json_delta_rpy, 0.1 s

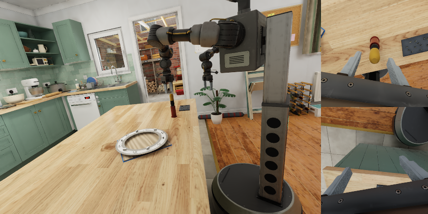R 421 -310 144, 0 0 -100, -76 65 0, 110. L 552 116 216, 0 0 -100, 1 -100 0, 60. Base. Camera -186 1061 440, 65 -71 -28, -76 -63 -15

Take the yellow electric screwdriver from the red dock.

{"left": {"position": {"x": -3.1, "y": 0.5, "z": -11.5}}}
